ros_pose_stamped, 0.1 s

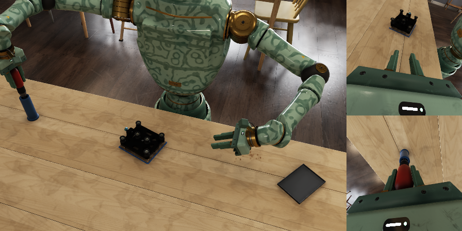R 483 -528 191, 0 0 -100, 99 -17 0, 34. L 465 247 106, 0 -86 -50, -100 0 0, 30. Base. Camera 1168 294 917, -68 -20 -71, -30 95 2
right_pose: {position: {x: 0.4829, y: -0.5277, z: 0.1912}, orientation: {x: -0.765, y: -0.644, z: -0.001, w: 0.001}}
right_gripper: {position: 0.0343}
left_pose: {position: {x: 0.4649, y: 0.2466, z: 0.1062}, orientation: {x: 0.613, y: -0.613, z: 0.353, w: 0.353}}
left_gripper: {position: 0.0298}
base: {forward: 0.0000, left: 0.0000, turn_left: 0.000}

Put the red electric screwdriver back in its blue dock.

right_pose: {position: {x: 0.4834, y: -0.5277, z: 0.1896}, orientation: {x: -0.765, y: -0.644, z: 0.000, w: 0.002}}
right_gripper: {position: 0.0002}
left_pose: {position: {x: 0.4648, y: 0.2470, z: 0.1062}, orientation: {x: 0.612, y: -0.613, z: 0.353, w: 0.353}}
base: {forward: 0.0001, left: 0.0000, turn_left: 0.000}
